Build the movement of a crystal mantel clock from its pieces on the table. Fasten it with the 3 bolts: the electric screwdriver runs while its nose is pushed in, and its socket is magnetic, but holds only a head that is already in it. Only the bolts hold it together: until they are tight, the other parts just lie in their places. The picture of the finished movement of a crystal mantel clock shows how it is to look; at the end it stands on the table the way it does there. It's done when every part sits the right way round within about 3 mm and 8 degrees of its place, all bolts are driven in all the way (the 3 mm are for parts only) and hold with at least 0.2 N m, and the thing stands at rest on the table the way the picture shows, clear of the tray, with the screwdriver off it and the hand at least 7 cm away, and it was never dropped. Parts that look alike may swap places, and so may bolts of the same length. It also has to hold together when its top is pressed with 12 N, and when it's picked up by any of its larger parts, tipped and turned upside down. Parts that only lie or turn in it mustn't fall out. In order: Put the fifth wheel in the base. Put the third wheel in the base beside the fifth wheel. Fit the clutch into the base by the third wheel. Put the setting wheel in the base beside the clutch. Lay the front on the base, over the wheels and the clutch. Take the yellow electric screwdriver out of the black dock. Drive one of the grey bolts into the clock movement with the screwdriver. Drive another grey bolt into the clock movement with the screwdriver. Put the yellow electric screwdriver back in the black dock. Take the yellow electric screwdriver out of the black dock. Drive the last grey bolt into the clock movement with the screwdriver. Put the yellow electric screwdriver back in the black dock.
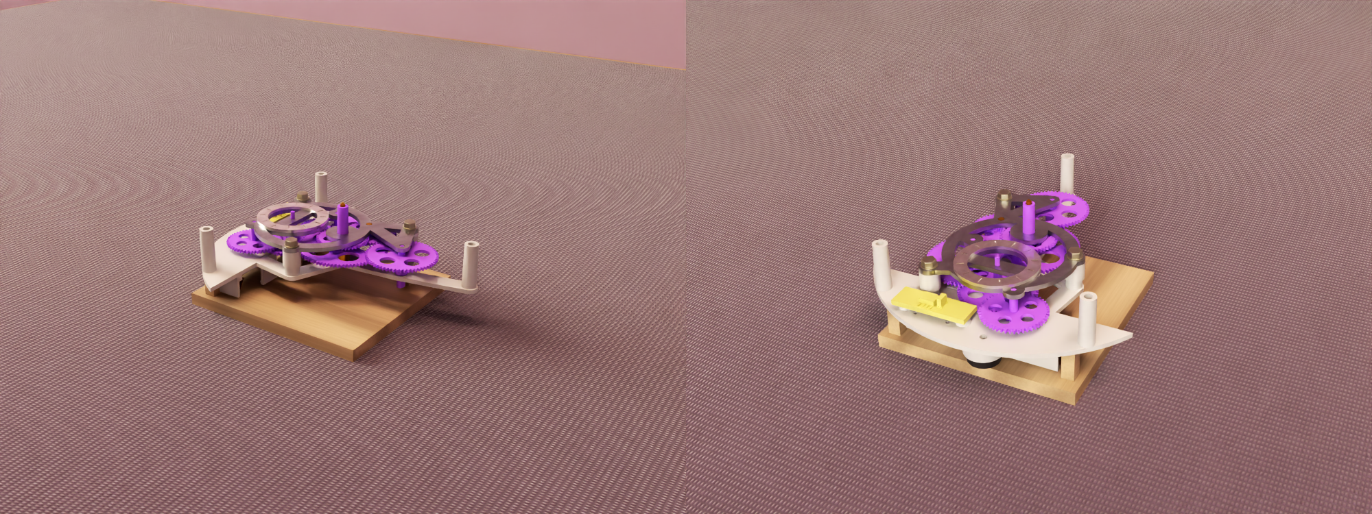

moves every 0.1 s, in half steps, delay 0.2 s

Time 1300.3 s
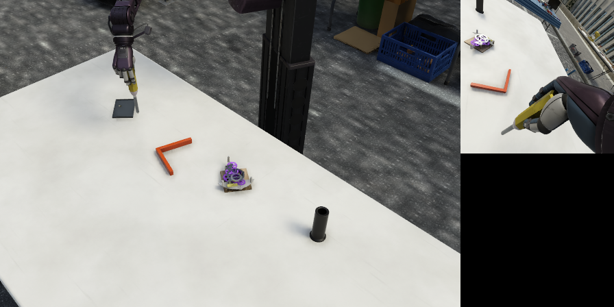C542 R423737600505599509496510401021t512513604i520545605m505547605r492536547l482535542e433681683

R502496501
hold
hold
Ri499496499
hold
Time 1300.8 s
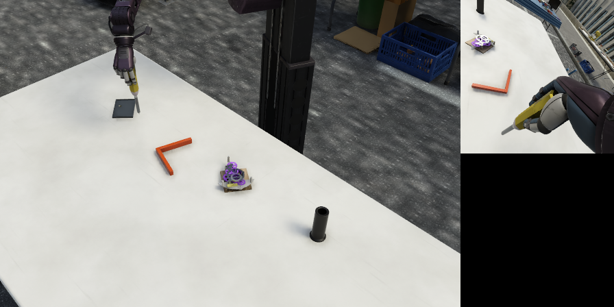C542 R423737600505599509496510401021t512513604i520545605m505547605r492536547l482535542e433681683

Rt500512498
R503498499 B499503506
B498509518
B497517532
B496523545
B494528556
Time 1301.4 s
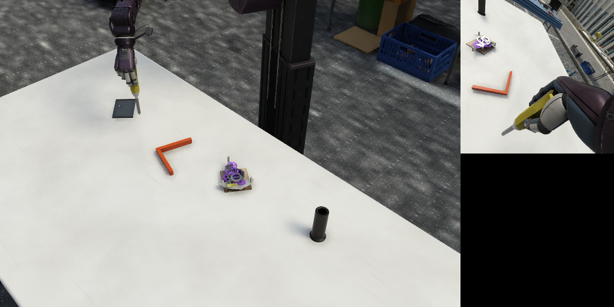C542 R425737597505599509499509400021t512513604i519545605m505547605r492536547l482535542e434681679

B493533564
B492536570
B491537574
B491537574
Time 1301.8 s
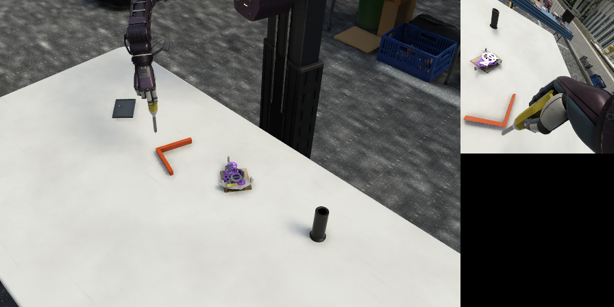C542 R446737570504599510515510402021t512513604i519545605m505547605r492536547l482535542e441681653

B492536571
B492533565
B493529558
B495524547
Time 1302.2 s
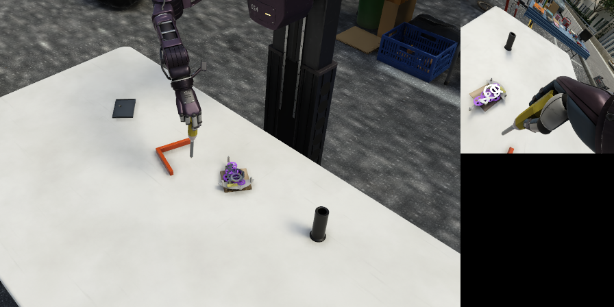C542 R481737539501599511536510407021t512513604i519545605m505547605r492536547l482535542e457681619

B497518535
B498511522
hold
hold
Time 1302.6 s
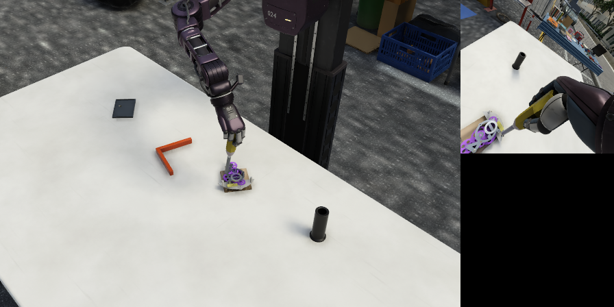C542 R507737523499599511549510413021t512513604i519545605m505547605r492536547l482535542e472681599

Rt499512498
hold
hold
Rt500512498
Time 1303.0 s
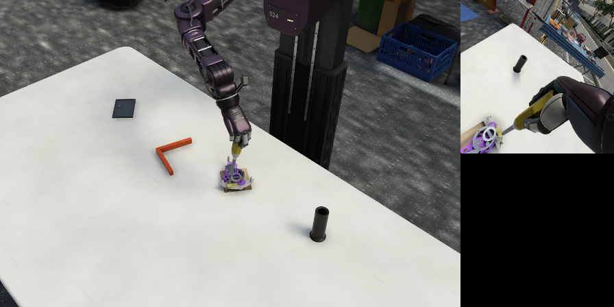C542 R509737522500599511550510414021t512513604i519545605m505547605r492536547l482535542e474681597

hold
hold
hold
hold
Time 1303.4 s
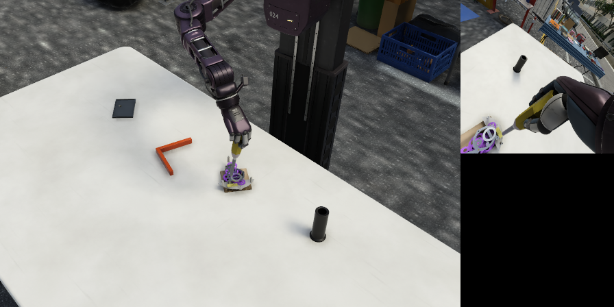C542 R510737522500599511550510414021t512513604i519545605m505547605r492536547l482535542e474681597

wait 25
Rm500492497
hold
Rt501512498
hold
hold
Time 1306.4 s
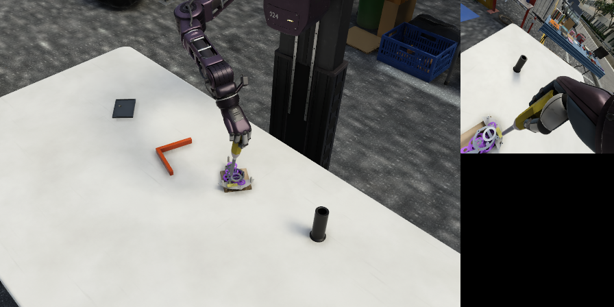C542 R510737522500599511550510414021t512513604i519545605m505547606r492536547l482535542e474681597

hold
Rt500512498
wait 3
Rm500492496
hold
hold
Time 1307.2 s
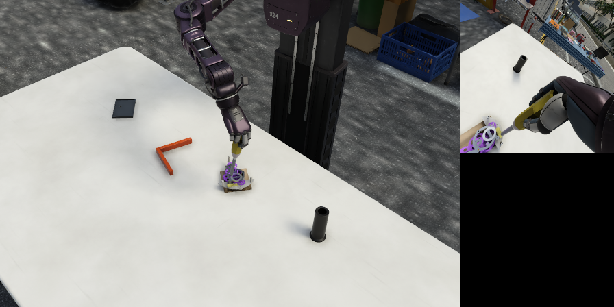C542 R510737522500599511550510414021t513513604i519545605m505547606r492536547l482535542e474681597

hold
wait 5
Ri500496499
hold
hold
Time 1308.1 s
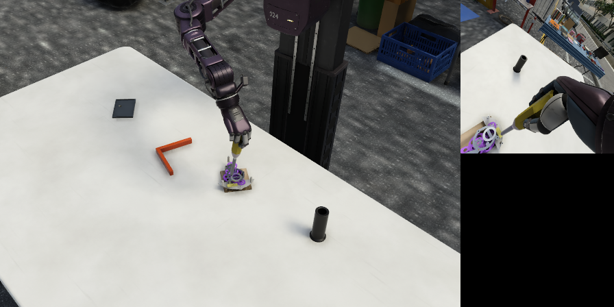C542 R510737522500599511550510414021t513513604i519545605m506547606r492536547l482535542e474681597

hold
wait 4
R499498506503500499500
R490500513504502498500
R489510514504502498500
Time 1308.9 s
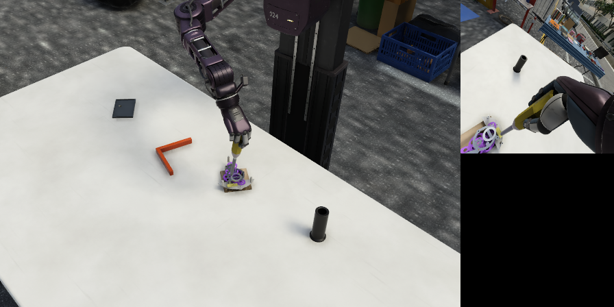C542 R510737522500599511550510414021t513513604i520545606m506547606r492536547l482535542e474681597

R494522510
R501528503
R503526499
R503516502
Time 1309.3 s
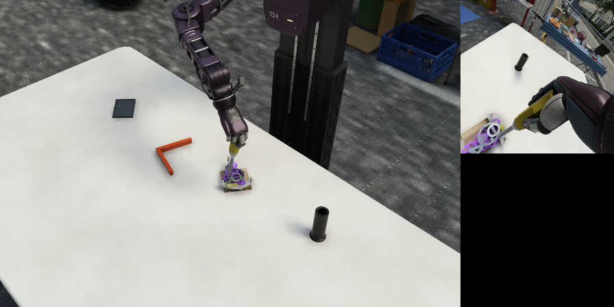C542 R508739524501599513550511414021t513513604i520545606m506547606r492536547l482535542e472683599

hold
hold
R502498501
Rt501512498
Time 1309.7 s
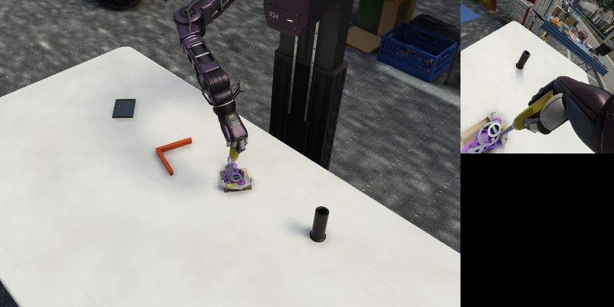C542 R508743524501599513550511414021t513513604i520545606m506547606r492536547l482535542e473685599

R503498499
hold
hold
hold
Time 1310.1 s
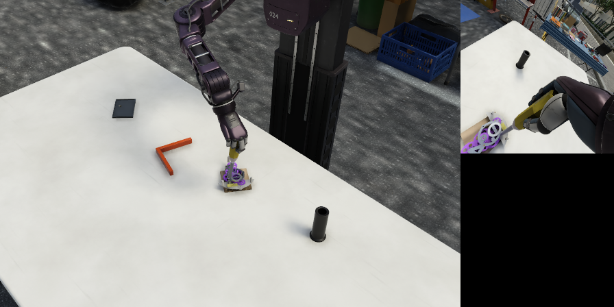C542 R508743524501599513550511414021t513513604i520545606m506547606r492536547l482535542e473685599

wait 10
Rm499492495
hold
hold
Rm499492496
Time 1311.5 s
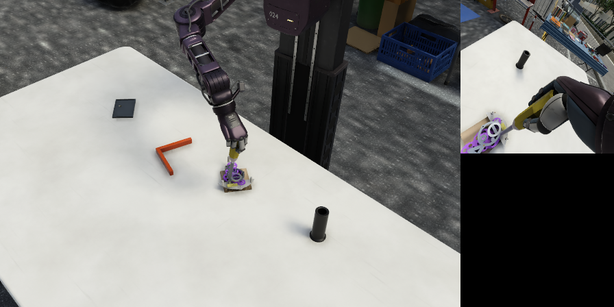C542 R508743524501599513550511414021t513513604i520545606m506547605r492536547l482535542e473685599

hold
hold
Rt500512498
hold
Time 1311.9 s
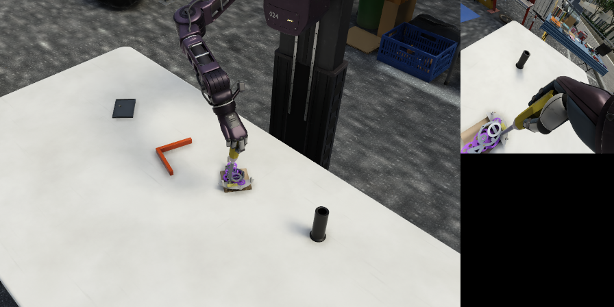C542 R508743524501599513550511414021t513513604i520545606m505547605r492536547l482535542e473685599

hold
hold
hold
hold
Rt499512498
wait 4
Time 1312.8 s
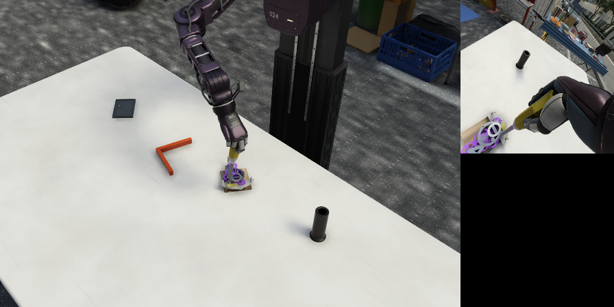C542 R508743524501599513550511414021t513513604i520545606m505547605r492536547l482535542e473685599

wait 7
Ri498496498
hold
Ri499496498
hold
hold
hold
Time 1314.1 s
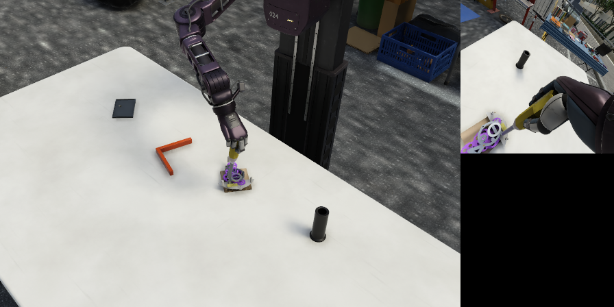C542 R508743524501599513550511414021t512513604i520545605m505547605r492536547l482535542e473685599

hold
hold
hold
hold
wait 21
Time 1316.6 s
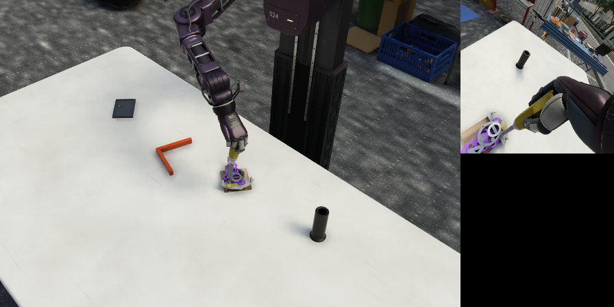C542 R508743524501599513550511414021t512513604i520545605m505547605r492536547l482535542e473685599

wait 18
Ri498495498
hold
R502498501
R502500501
hold
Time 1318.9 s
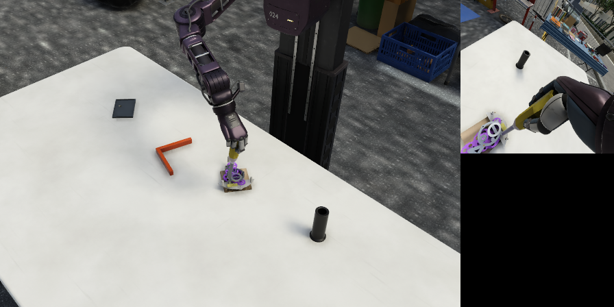C542 R508743524501599513550511414021t512513604i519545605m505547605r492536547l482535542e473685599

R502500501
R502500501
R503502499
hold
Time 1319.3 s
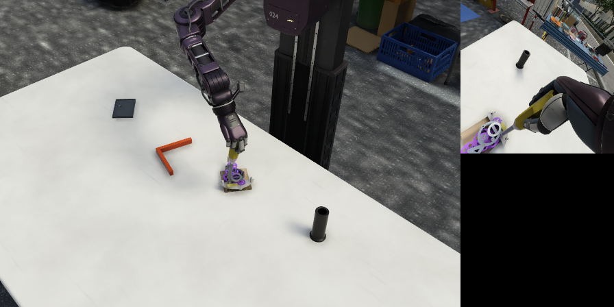C542 R507744524501599513550511414021t512513604i519545605m505547605r492536547l482535542e473685599

R503500499
R503500502
R502502504
R501502503i500496499m500492497
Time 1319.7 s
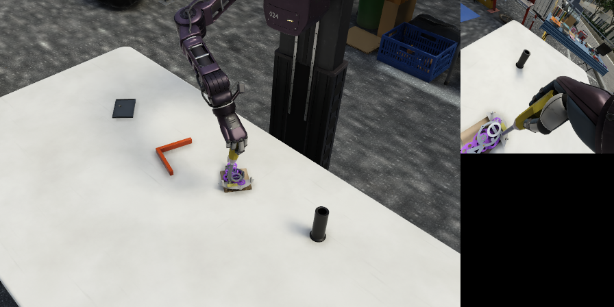C542 R507744524501599513550511414021t512513604i519545605m505547605r492536547l482535542e473686598

R502498501
hold
Ri499495498m500492496
R502498501
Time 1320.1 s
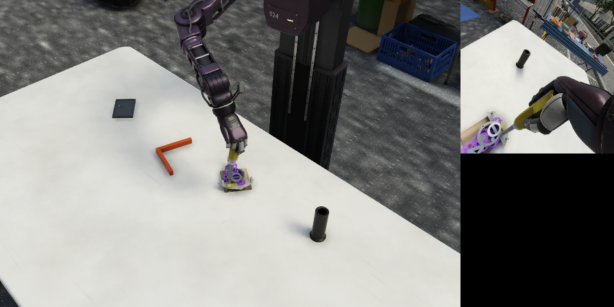C542 R507745524501599513550511414021t512513604i520545605m505547605r492536547l482535542e473686599

hold
hold
hold
hold
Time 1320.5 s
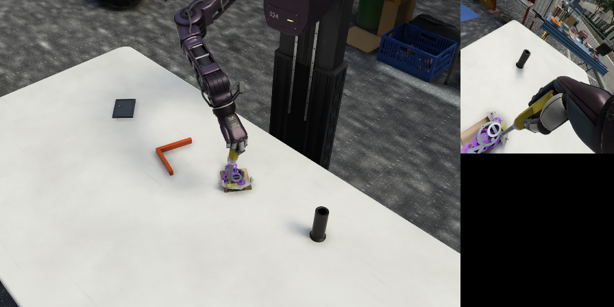C542 R507745524501599513550511414021t512512604i520544605m506547605r492536547l482535542e473686599

hold
hold
hold
hold
Rt501513498
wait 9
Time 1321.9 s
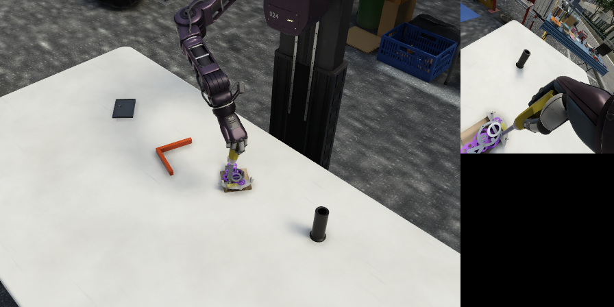C542 R507745524501599513550511414021t513513604i520544605m506547605r492536547l482535542e473686599

hold
hold
hold
hold
hold
Rt501513498
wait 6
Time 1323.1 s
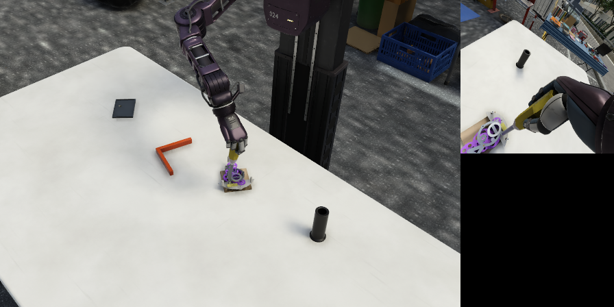C542 R507745524501599513550511414021t513512604i520544605m506547605r492536547l482535542e473686599

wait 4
Rt502513498
hold
hold
Rt501513498
hold
hold
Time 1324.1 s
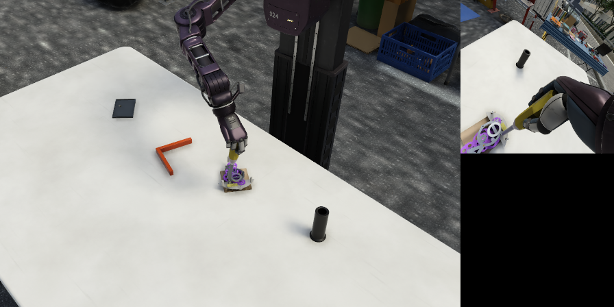C542 R507745524501599513550511414021t514512604i520544605m506547605r492536547l482535542e473686599

hold
Rt500513498
hold
hold
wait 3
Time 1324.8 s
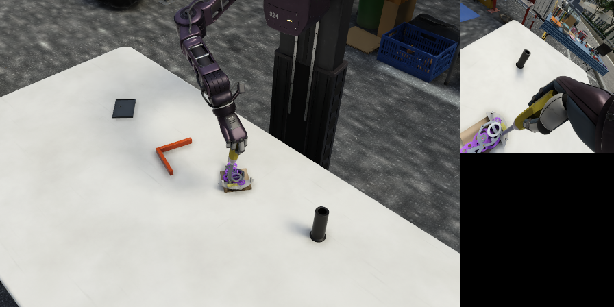C542 R507745524501599513550511414021t513512604i520545605m506547605r492536547l482535542e473686599

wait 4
Ri499496498
hold
R503500499
R504500498
Ri498496499
R505500496
R505498496
R505498496
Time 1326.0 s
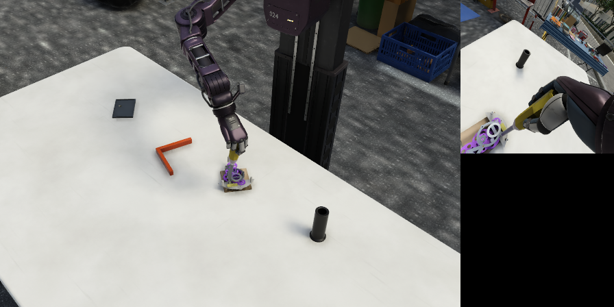C542 R508745524501599513550511414021t513513604i520545605m506547605r492536547l482535542e474686598

R505498496
R505500496
R507498497
R504498498
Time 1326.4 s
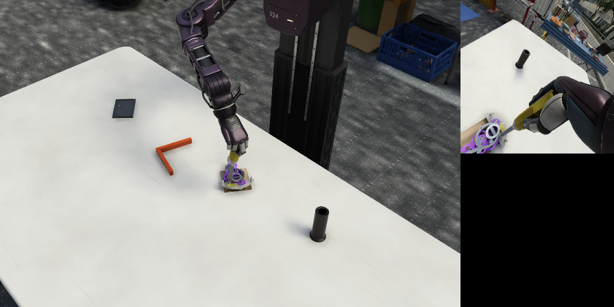C542 R508745523501599513550511414021t513512604i519545606m506547605r492536547l482535542e475686597

R504498498
R503500499
hold
Rt500512498
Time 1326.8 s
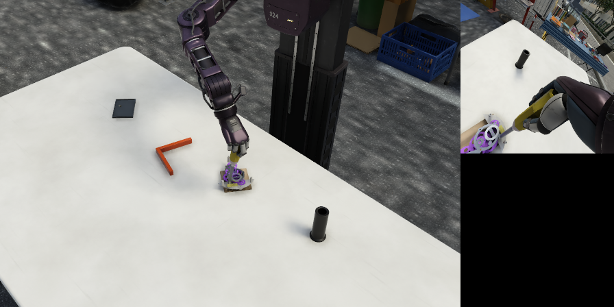C542 R509745522501599513550511414021t513513604i519545606m506547605r492536547l482535542e476686597

hold
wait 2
Rt499512498e516558512
hold
hold
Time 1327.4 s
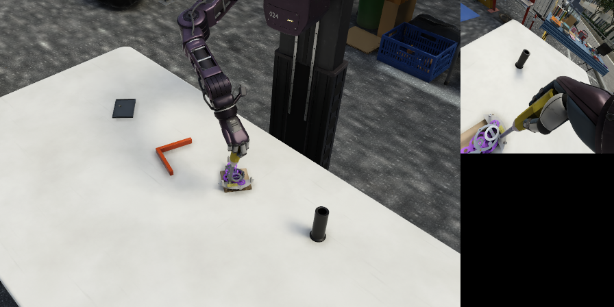C542 R509745522501599513550511414021t513513604i519545606m506547605r492536547l482535542e476687597

hold
Ri500496499
hold
hold
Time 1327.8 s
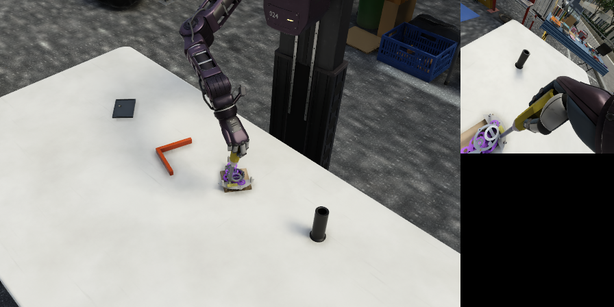C542 R509745522501599513550511414021t512513604i519545606m506547605r492536547l482535542e478694598

hold
Rt501512498
hold
hold
hold
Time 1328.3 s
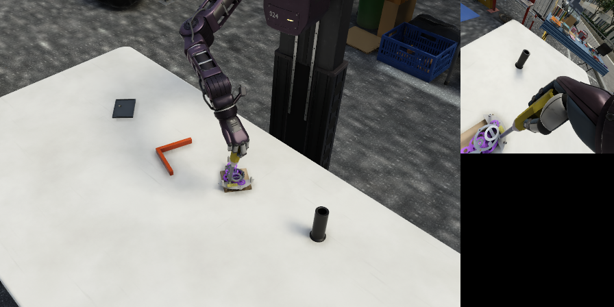C542 R509746522501599513550511414021t512513604i520545606m506547606r492536547l482535542e478694598

Rm499491495
hold
hold
hold
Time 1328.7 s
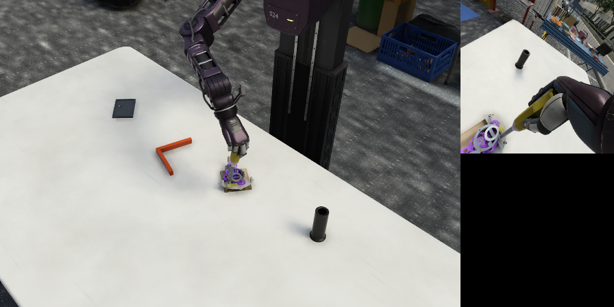C542 R509745522501599513550511414021t513513604i520545606m506547605r492536547l482535542e478694598

hold
hold
Ri498496498
hold
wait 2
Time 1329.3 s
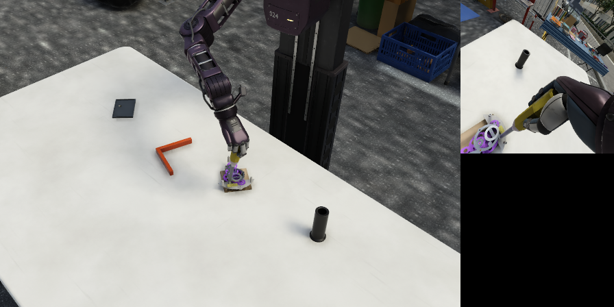C542 R509746522501599513550511414021t513513604i520545606m505547605r492536547l482535542e478694598

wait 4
Rt500512499
hold
hold
Rt499513498i500496499
hold
hold
hold
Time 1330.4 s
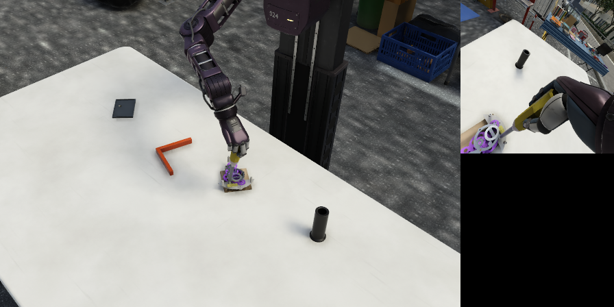C542 R509745522501599513550511414021t513512604i520545606m505547605r492536547l482535542e478694598

hold
hold
Rt500512498
hold
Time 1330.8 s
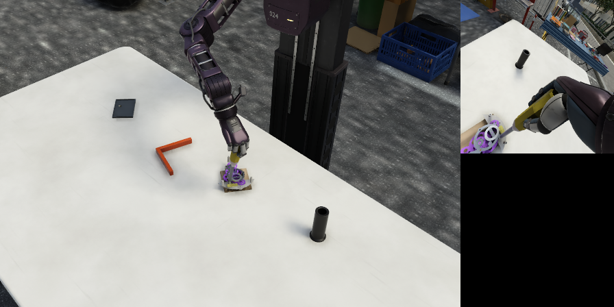C542 R509745522501599513550511414021t512513604i520545606m505547605r492536547l482535542e478694598

hold
hold
hold
Rt501512498
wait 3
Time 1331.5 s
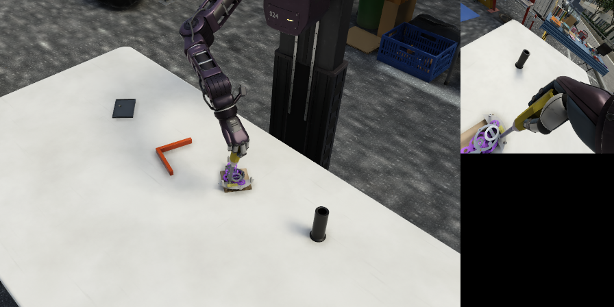C542 R509745522501599513550511414021t513513604i520545606m505547605r492536547l482535542e478694598

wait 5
R501498503
R496496510498500499500
R494496517493500496500
R487494525488500493500i498496498
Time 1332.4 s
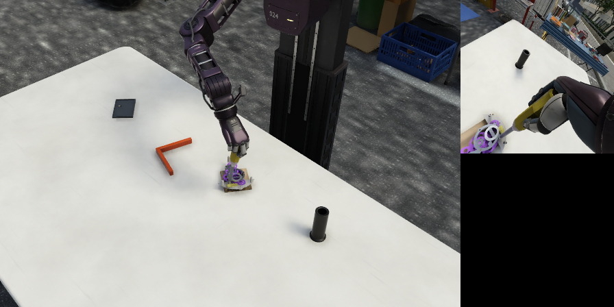C542 R509746522501599513550511414021t513513604i520545606m505547605r492536547l482535542e478694598

R486494529485500493500
R485494531485500490500
R486496529485500490500m500492496
R485498528485500490500
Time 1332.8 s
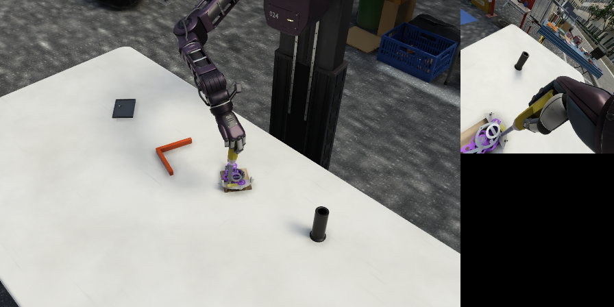C542 R506745526504600506550503414021t513512604i520545605m505547605r492536547l482535542e472696605

R488498523488500493500
R495498516493500496500t500513498
hold
hold
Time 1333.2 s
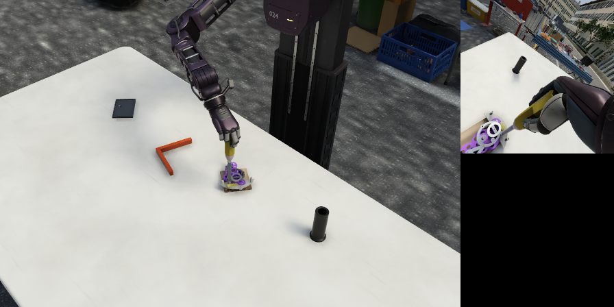C542 R503745531511599496550491414021t513512604i519545605m506547605r492536547l482535542e466700614

R503500499
hold
hold
hold
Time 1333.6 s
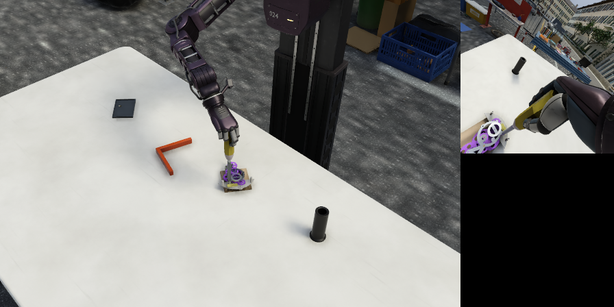C542 R503745531511599495550490414021t513512604i519545605m506547605r492536547l482535542e465701615

Ri500497499
Re520536505
hold
hold
hold
